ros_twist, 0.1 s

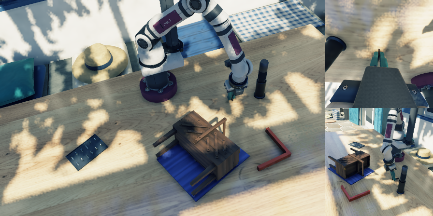R 176 279 15, -34 1 -94, -2 -100 0, 6. Camera 971 -83 947, -67 5 -74, 24 96 -14

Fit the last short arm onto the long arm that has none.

twist: {linear: {x: 0.010, y: -0.003, z: 0.019}, angular: {x: 0.00, y: 0.00, z: 0.00}}
gripper: {position: 0.000}
